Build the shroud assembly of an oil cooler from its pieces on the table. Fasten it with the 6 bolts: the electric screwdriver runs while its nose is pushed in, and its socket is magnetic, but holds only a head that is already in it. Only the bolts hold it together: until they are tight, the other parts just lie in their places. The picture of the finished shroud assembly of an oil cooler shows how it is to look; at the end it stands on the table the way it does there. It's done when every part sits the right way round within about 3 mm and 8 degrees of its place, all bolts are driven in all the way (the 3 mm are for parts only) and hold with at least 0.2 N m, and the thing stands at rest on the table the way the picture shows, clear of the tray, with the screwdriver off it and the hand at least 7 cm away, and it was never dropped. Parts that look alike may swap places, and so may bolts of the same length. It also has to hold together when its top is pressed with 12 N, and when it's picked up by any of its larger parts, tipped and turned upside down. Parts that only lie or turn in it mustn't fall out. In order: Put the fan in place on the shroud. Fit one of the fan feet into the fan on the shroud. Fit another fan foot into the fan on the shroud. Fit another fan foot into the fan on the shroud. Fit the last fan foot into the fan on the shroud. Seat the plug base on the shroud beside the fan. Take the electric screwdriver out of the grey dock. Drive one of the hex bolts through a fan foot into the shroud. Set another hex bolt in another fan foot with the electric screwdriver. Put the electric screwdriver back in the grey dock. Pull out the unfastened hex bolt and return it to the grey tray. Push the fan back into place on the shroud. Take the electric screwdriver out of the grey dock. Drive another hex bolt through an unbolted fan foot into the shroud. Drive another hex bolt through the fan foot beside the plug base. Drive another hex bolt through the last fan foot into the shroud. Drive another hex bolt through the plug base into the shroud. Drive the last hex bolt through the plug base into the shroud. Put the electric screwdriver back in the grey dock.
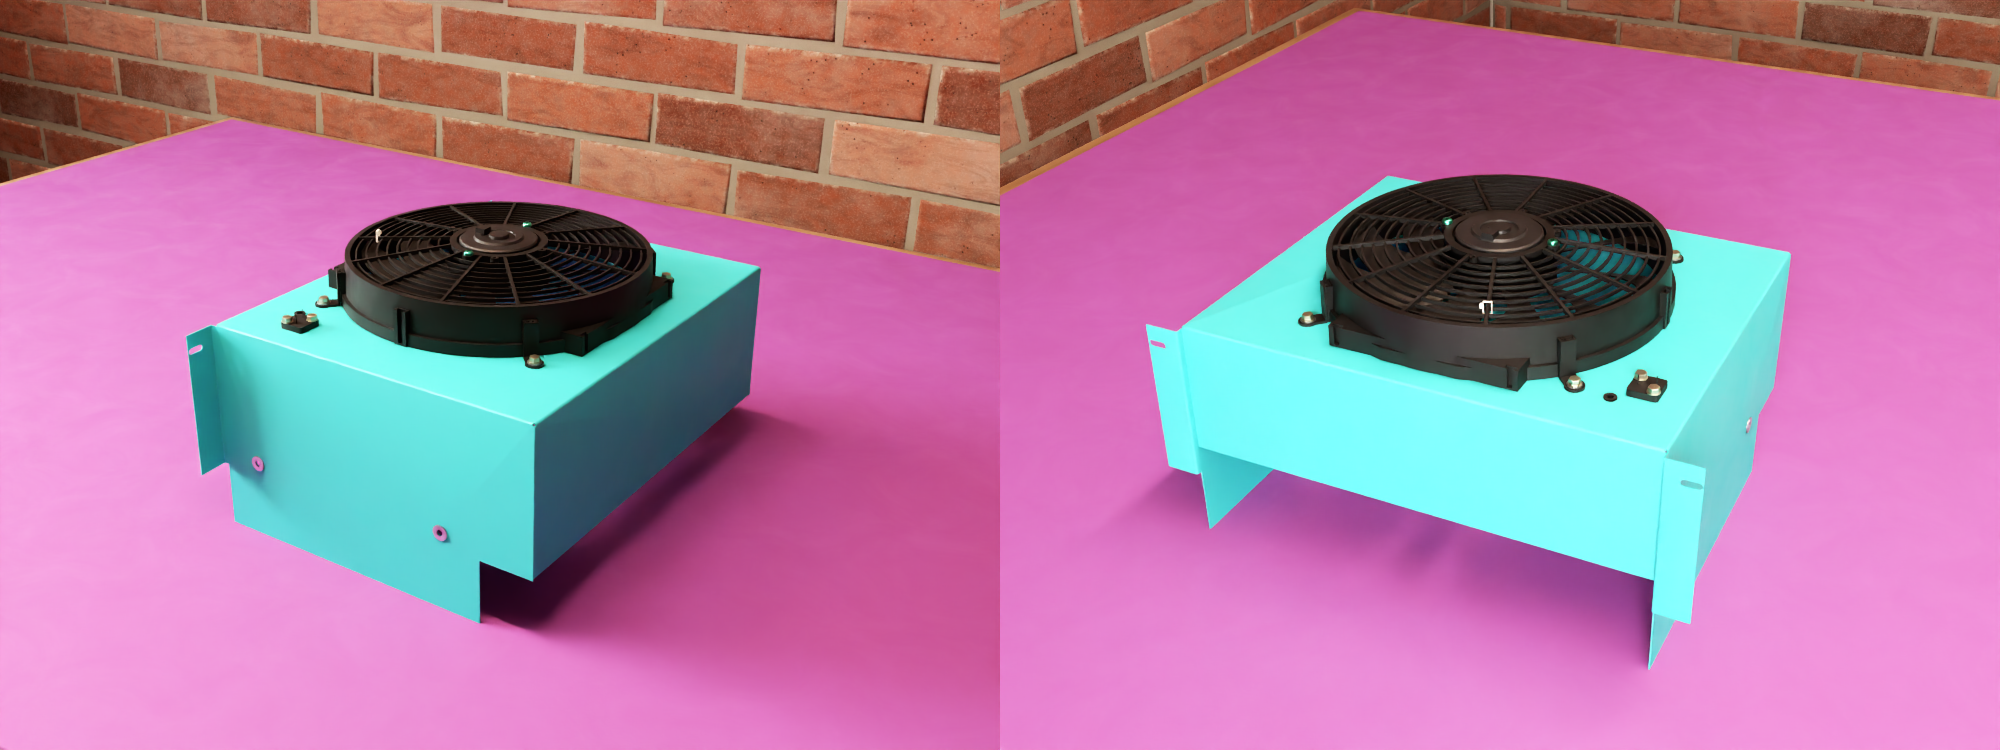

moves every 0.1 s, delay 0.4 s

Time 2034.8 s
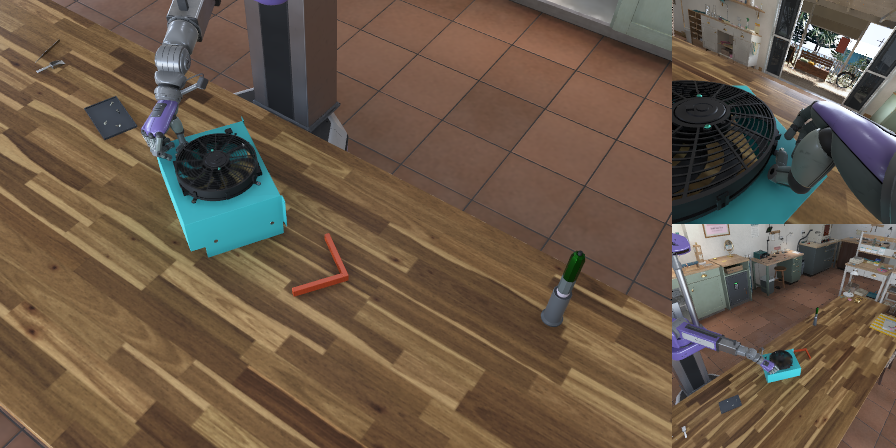C550 R401800550523590464448480417006t518530603i518566605m507536587r492531578l482532571e405757617

hold
Rt499500500
hold
hold
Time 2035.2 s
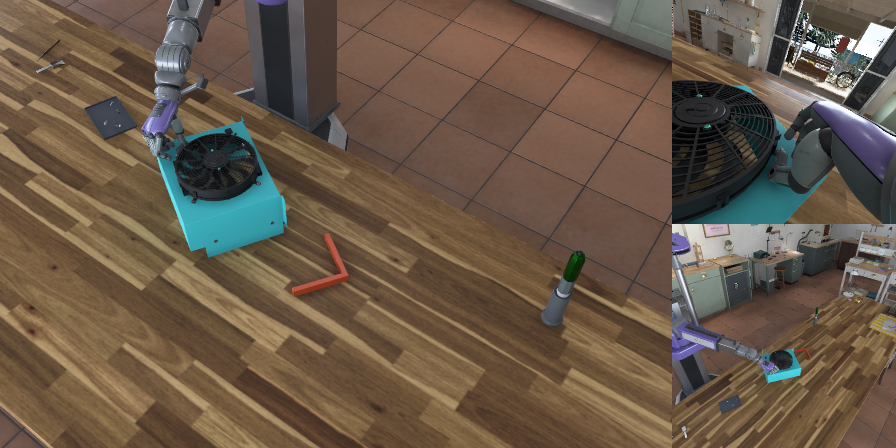C550 R401800550523590464448480417006t518530603i518566605m507536587r492531578l482532571e405757617

hold
Rt500499500
hold
hold
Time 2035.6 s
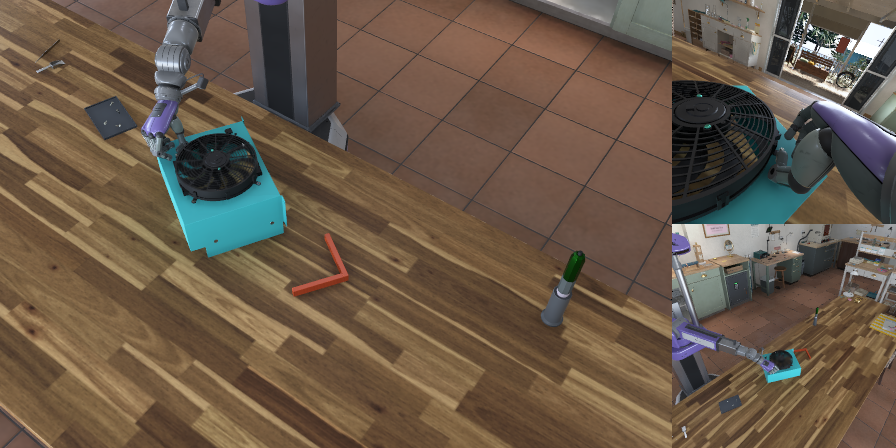C550 R401800550523590464448480417006t517530603i518566605m507536587r492531578l482532571e405757617

hold
hold
hold
Rt499499500
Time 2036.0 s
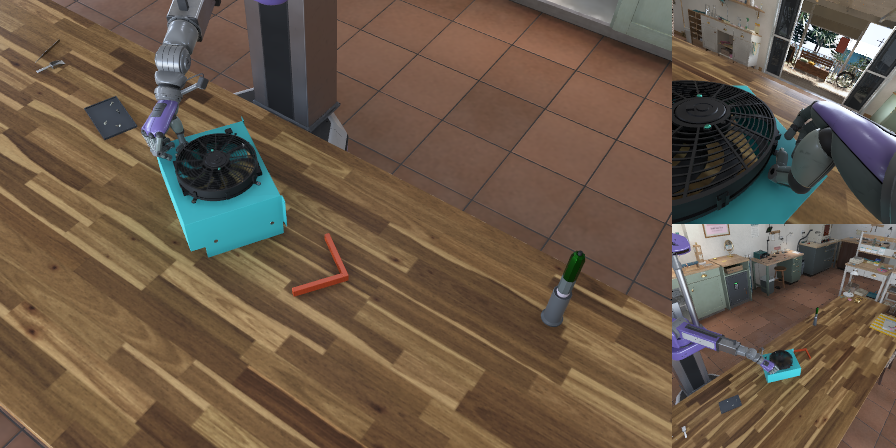C550 R401800550523590464448480417006t518530603i518566605m507536587r492531578l482532571e405757617

hold
hold
R499499500
R499499499
